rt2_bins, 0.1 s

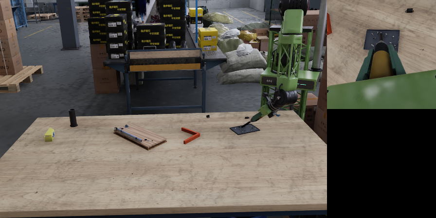R 668 -31 93, -28 -64 -71, -92 40 0, 34. Base. Camera 2423 354 845, -81 -45 -37, -48 88 -3

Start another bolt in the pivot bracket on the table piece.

0 130 125 127 128 128 120 198 128 128 128
